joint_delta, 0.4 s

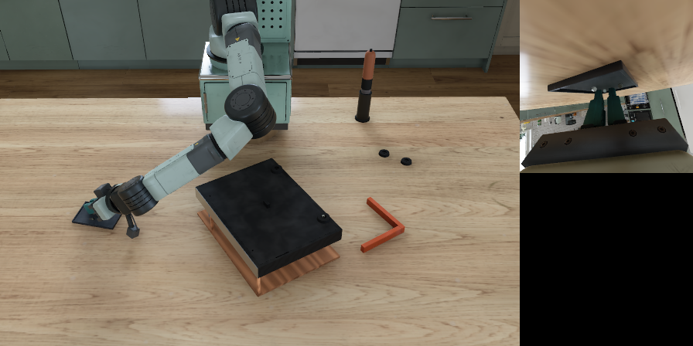R joints -14 102 -66 80 32 45 93, 386 -395 21, -44 -70 -56, 85 -53 0, 11. Camera 1460 63 1033, -77 -1 -64, -1 100 -1

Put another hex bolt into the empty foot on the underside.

R497495499506499500497489
